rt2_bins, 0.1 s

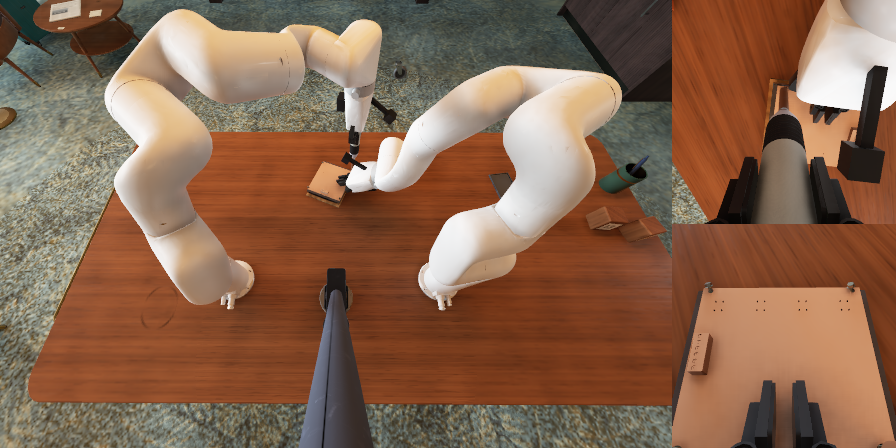R 413 -27 57, 31 71 -64, 92 -40 0, 10. L 465 -57 233, 0 -1 -100, -96 26 0, 31. Camera -100 0 786, 42 0 -91, 0 -100 0

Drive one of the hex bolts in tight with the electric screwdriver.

0 128 128 128 128 128 128 226 128 128 128 128 128 128 255
